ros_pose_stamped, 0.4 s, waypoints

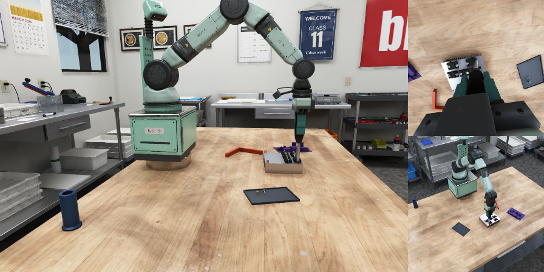R 531 -24 166, 0 0 -100, 5 -100 0, 33. Camera 391 -1065 372, -21 95 -22, 98 21 -2
pose: {position: {x: 0.5312, y: -0.0239, z: 0.1660}, orientation: {x: -1.000, y: -0.025, z: -0.001, w: 0.001}}
gripper: {position: 0.0331}

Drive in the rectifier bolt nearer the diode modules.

pose: {position: {x: 0.5312, y: -0.0239, z: 0.1620}, orientation: {x: -1.000, y: -0.025, z: -0.002, w: 0.001}}
gripper: {position: 0.0001}
